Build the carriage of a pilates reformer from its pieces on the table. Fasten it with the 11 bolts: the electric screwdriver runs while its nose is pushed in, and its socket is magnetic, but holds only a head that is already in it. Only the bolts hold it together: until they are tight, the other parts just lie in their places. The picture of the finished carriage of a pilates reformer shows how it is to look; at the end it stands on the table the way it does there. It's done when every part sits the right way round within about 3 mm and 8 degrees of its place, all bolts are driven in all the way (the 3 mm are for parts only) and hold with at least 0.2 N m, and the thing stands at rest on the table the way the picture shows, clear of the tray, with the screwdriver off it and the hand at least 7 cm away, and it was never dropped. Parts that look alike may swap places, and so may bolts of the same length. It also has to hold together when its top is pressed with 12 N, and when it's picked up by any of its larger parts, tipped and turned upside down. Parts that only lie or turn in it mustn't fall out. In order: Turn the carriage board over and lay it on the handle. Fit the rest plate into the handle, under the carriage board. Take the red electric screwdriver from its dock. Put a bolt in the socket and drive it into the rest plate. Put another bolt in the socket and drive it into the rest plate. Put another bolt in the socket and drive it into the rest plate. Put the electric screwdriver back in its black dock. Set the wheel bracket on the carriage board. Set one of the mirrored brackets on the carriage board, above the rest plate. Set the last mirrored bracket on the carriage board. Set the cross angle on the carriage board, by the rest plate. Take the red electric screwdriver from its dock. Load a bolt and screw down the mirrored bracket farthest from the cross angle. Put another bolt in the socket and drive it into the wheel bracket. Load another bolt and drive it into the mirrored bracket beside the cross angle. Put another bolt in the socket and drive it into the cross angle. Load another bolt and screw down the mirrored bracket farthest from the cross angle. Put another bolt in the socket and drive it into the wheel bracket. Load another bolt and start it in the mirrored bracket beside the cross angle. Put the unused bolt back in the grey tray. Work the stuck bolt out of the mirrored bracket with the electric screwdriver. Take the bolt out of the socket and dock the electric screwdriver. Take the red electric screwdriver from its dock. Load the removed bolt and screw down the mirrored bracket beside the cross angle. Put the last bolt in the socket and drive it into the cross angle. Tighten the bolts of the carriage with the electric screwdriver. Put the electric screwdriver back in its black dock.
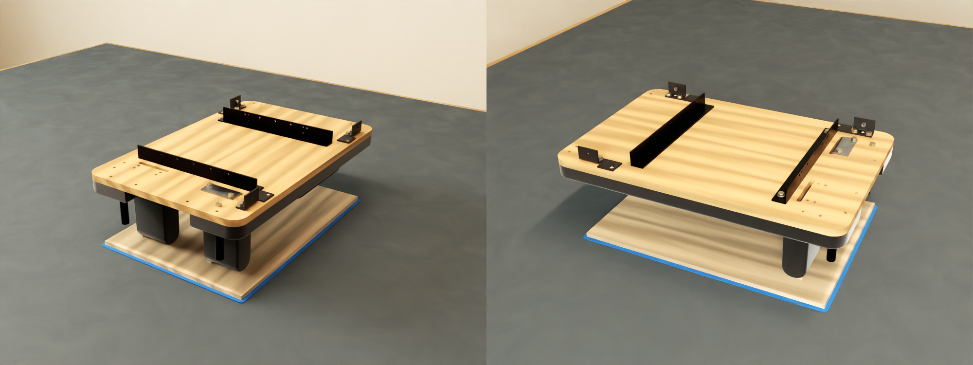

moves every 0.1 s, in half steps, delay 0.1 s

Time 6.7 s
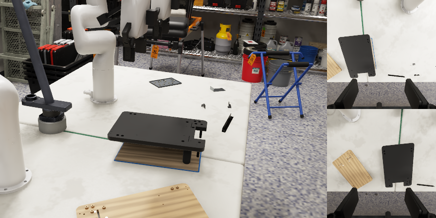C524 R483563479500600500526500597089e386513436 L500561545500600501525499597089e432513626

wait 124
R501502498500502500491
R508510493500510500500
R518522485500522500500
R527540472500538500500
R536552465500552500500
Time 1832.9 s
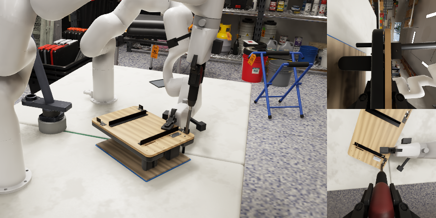C524 R528583493492600498538505592034e433522457 L508632500461501408499400499024e490538587

hold
R501502498
hold
hold
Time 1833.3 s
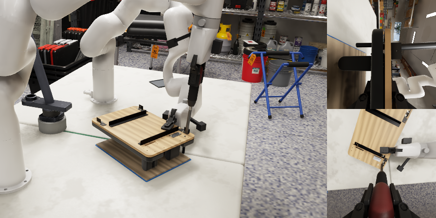C524 R528583493492600498538505592034e433522457 L508632500461501408499400499024e490538587

hold
hold
hold
hold
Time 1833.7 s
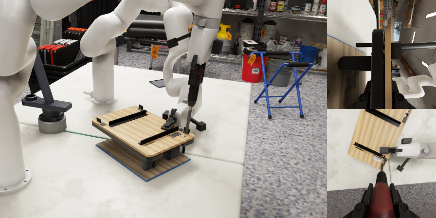C524 R528583493492600498538505592033e433522457 L508632500461501408499400499024e490538587

hold
hold
hold
hold
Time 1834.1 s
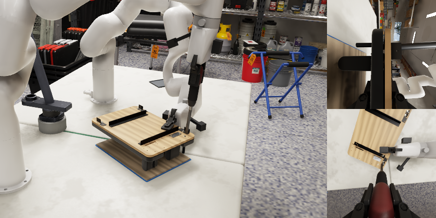C524 R528582493492600498538505592033e433522457 L508632500461502408499400498024e490538587

hold
hold
hold
hold
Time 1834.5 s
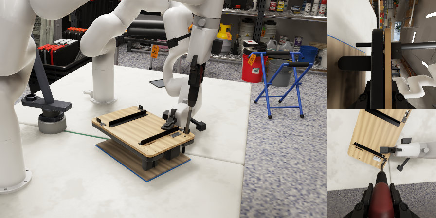C524 R528582493492600498538505592033e433522457 L508632500461501408499400499024e490538587

hold
hold
R501506498
R500504500
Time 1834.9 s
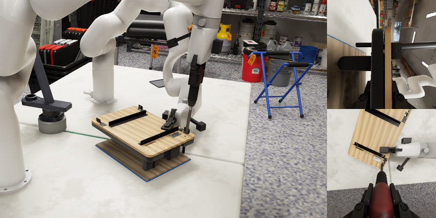C524 R528582493492600498538505592034e433522457 L508632500461501408499400499024e490538587

hold
R499504497498500496514
R501504498497500498507
hold
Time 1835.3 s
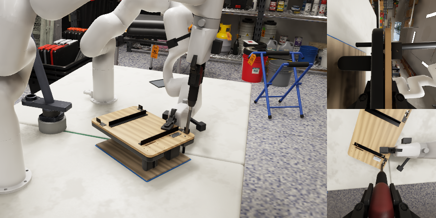C524 R528583492492600497538505592039e433521457 L508632500461502408499400499024e490538587

hold
R501498503501502498500
R499502502498534499500
R497508501497580498500
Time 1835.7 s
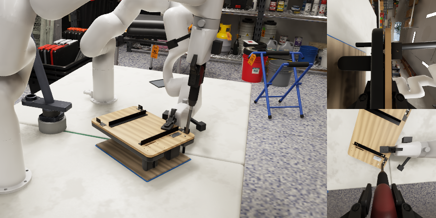C524 R528583492493600497546506588041e432521457 L508632500461501408499400499024e490538587

R498510503495610497500
R498508503492616498500
R499506502492618498500
R499502502492618498500
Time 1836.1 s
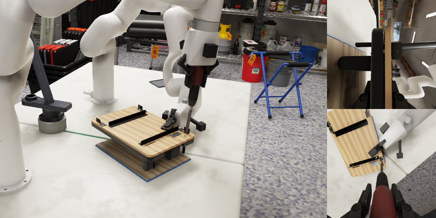C524 R528585493492600498597508525041e431521459 L508632500461501408499400499024e490538587

R501500498491618500500
R499500502491618500500
R499502502489616499500
R500498500489616499500
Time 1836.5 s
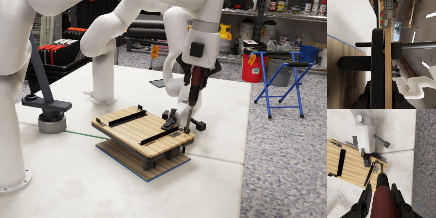C524 R527585492492600498581505442041e431521460 L508632500461501408499400499024e490538587

R499500502492616498500
R501500498490616497500
R501500498489616499500
R499500502491616500500
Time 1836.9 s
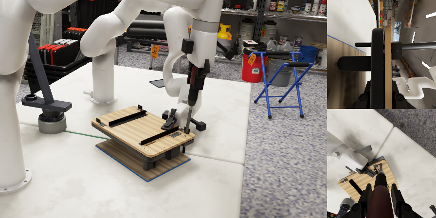C524 R527585493492600498509499400041e430521462 L508632500461501408499400499024e490538587

R502502497491616500500
R504500498490616497460
R504500498492584498500
R501500498497536501500
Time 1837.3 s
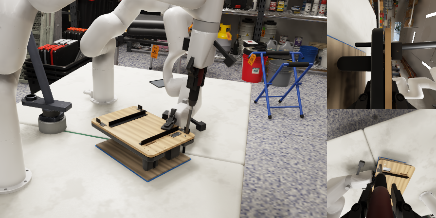C524 R527585493491600498435493424034e430521463 L508632500461501408500400499024e490538587

R501500498500508500500
R501498498
hold
hold
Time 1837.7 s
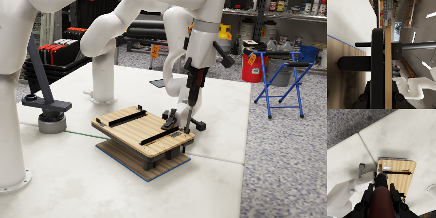C524 R527585492491600499435493425033e431521463 L508632500461501408500400499024e490538587

hold
hold
hold
hold
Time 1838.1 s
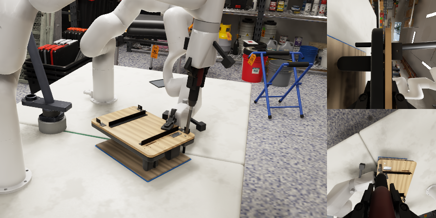C524 R527585492491600499435494424033e430521463 L508632500461501408499400499024e490538587

hold
hold
hold
hold
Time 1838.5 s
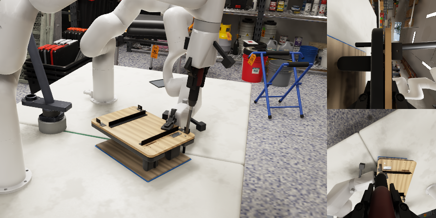C524 R527585492491600499435494424033e431521463 L508632500461501408499400499024e490538587

hold
hold
hold
hold
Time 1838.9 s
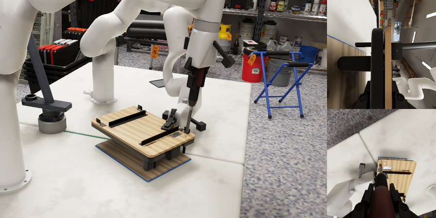C524 R527585492491600499435494424033e431521463 L508632500461502408499400499024e490538587

hold
hold
hold
hold
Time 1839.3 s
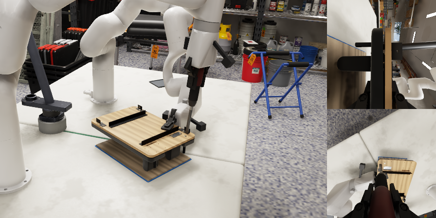C524 R527585492491600500435494425033e430521463 L508632500461501408499400499024e490538587

hold
hold
hold
hold
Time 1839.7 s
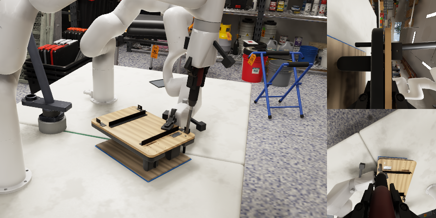C524 R527585492491600500435494424033e431521463 L508632500461502408499400498024e490538587

hold
hold
hold
hold
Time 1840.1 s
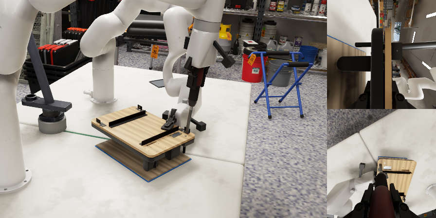C524 R527585492491600499435493424033e431521463 L508632500461501408499400499024e490538587

hold
R501502498498498499500
R502500501498486499500
R500500504497472501500
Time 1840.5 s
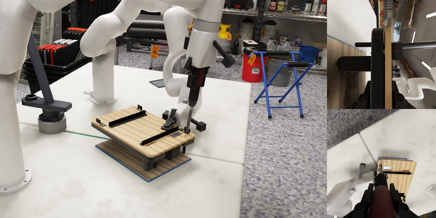C524 R527585493491600499440494420033e431521463 L508632500461501408500400499024e490538587

R499500506498466499500
R499500506497462501500
R500500504500464500500
R500498504500464500500
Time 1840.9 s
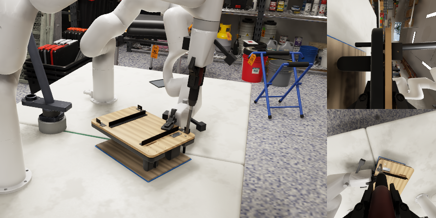C524 R527585493492600496460493408033e431521463 L508632500461501408499400499024e490538587

R500500504498466499500
R498502503499466497500
R498500503501464498500
R499498502501464498500
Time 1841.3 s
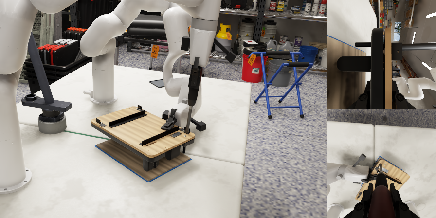C524 R526585494493600495488494401033e430521463 L508632500461501408499400499024e490538587

R498498503500464500500
R498500503498466499500
R498498503499466497500
R498498503500464500500
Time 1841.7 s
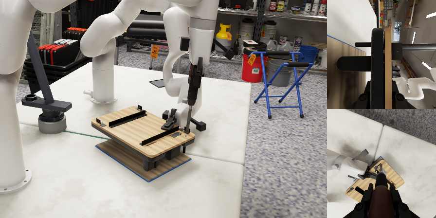C524 R526584495495600493511493401033e429520463 L508632500461501408499400499024e490538587

R498500503500464500500
R497500505501466498500
R497498505501464498500
R498498503502464497500
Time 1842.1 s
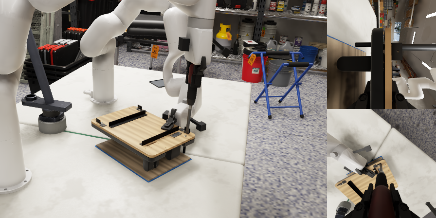C524 R525584495496599491537493407033e428520462 L508632500461501408499400499024e490538587

R499500502503466499500
R498500503501468498500
R498500503502478497500
hold
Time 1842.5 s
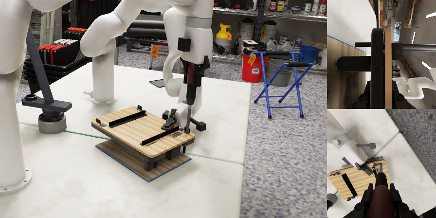C524 R525584495498600490556493417033e427519462 L508632500461502408499400498024e490538587

hold
hold
hold
hold
